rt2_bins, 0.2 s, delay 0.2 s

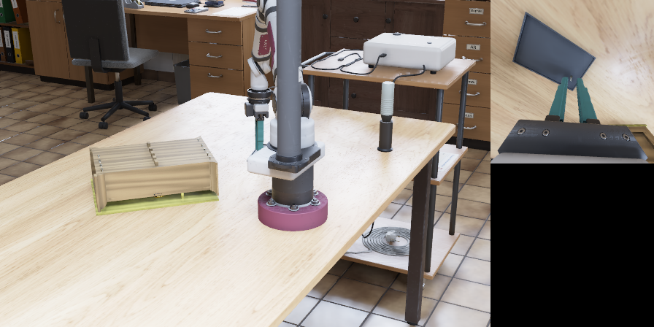R 259 -307 802, 1 2 -100, -63 77 2, 17. Camera -715 1460 1517, 47 -81 -35, -87 -49 -2

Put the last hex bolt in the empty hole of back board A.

0 128 128 128 128 128 128 201
